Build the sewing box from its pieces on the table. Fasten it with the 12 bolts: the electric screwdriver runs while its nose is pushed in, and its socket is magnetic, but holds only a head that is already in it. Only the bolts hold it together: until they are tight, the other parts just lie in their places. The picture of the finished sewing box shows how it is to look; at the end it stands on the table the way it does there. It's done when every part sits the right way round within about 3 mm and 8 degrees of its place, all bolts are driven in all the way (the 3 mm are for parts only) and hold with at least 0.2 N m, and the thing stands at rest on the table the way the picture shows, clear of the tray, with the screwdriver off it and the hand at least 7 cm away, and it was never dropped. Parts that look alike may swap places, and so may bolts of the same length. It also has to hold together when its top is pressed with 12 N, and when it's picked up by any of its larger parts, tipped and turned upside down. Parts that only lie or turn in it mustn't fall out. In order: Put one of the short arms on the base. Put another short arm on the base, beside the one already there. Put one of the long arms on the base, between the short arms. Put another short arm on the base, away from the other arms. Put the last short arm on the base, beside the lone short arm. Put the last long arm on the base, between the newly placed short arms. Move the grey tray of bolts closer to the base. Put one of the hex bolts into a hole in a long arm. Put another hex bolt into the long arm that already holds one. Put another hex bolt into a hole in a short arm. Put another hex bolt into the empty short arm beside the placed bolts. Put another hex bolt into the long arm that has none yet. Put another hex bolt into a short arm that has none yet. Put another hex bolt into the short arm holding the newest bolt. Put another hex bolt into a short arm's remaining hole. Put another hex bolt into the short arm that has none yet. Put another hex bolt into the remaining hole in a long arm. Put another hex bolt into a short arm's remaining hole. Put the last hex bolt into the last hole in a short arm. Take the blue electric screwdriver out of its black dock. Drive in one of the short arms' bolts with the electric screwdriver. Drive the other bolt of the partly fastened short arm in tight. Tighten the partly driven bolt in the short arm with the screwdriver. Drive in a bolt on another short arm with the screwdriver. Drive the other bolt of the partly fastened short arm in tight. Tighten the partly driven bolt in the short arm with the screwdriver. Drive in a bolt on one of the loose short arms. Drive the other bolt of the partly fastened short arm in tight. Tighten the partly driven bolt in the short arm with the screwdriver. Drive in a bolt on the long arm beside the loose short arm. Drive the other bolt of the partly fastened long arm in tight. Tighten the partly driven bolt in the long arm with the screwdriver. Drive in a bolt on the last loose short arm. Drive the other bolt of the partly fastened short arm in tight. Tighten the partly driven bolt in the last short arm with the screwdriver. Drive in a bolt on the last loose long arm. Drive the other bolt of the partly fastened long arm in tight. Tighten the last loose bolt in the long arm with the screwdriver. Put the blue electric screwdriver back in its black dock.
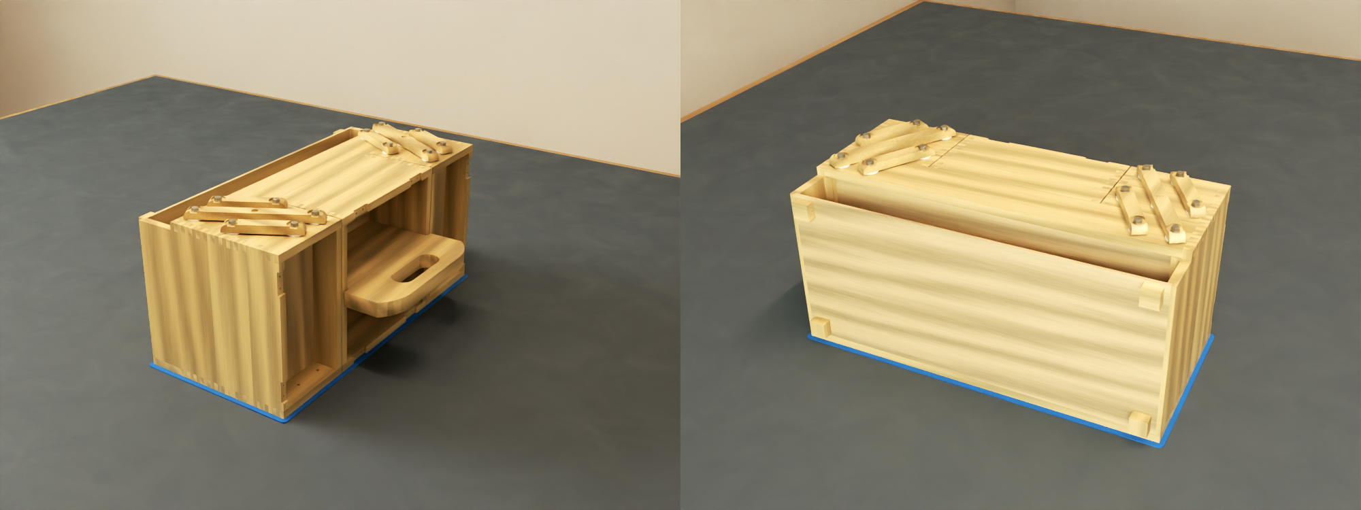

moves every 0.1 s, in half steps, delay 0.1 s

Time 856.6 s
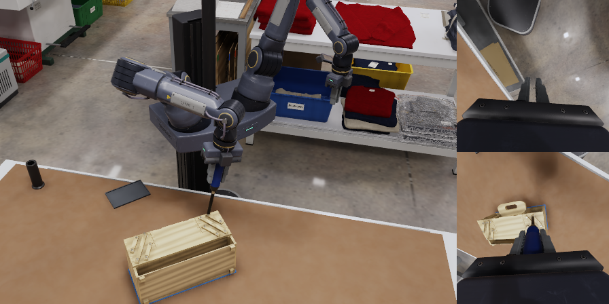C539 R492725496484599493593517532030e429654529 L602722607499600500567501574011e563622661

R485496495507500485500
R483498495507500485500
R483498495507500485500
R485500495506500489500
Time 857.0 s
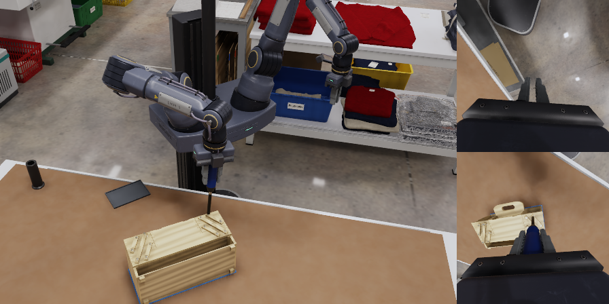C539 R488725494495600498594505533030e423654532 L602722607499600500567501574011e563622661

R489500496504496491500e478514500
R494500499503462494500
R498500502502422498500
R500500502500402500500e490528486
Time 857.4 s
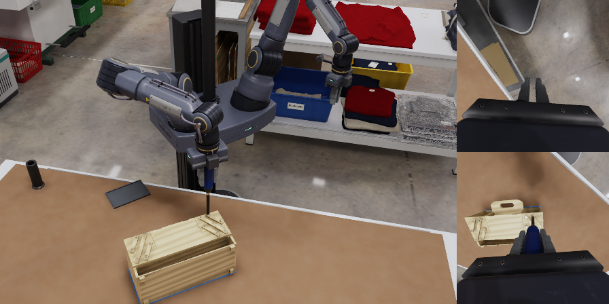C539 R487725494499600500582501558030e419657531 L602722607499600500567501574011e563622661

R501500504500406500500
R502500502500470498500
R502500502500552498500e503492505
R502500502500596498500
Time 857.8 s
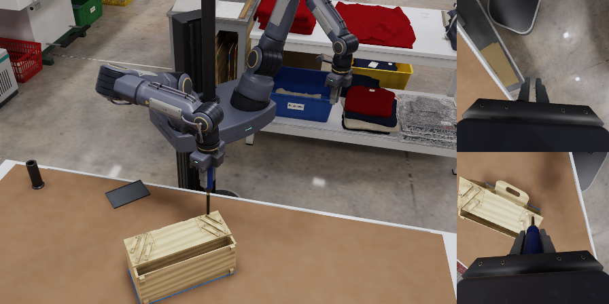C539 R487725494499600500568501573030e419659530 L602722607499600500567501574011e563622661

R502498502500604498500e508478510
R502500502500604498500
R500500502500604498500
R499500504500606498500e510478512
